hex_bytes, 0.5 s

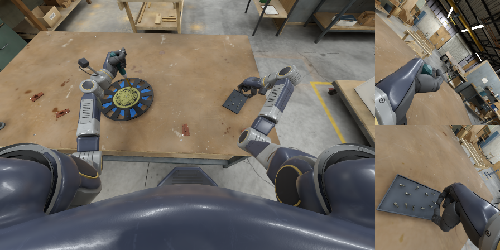R 323 570 473, 0 100 0, -63 0 78, 2, tips 17 35 106, 19 59 108, 6 44 74, -10 40 66, -21 39 59. L -275 387 563, 87 1 49, 49 7 -87, 0, tips 35 -65 102, 20 -41 66, 5 -39 66, -9 -33 62, -22 -32 59. Base. Head 0 64. Camera 1351, 0 90 44, 100 0 0

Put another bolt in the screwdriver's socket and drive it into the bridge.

800800800800800800FAE800800800800800800800800800800800800800800800800800800800800800FFF80080080080080080080080080080080080080080080D800800800800800
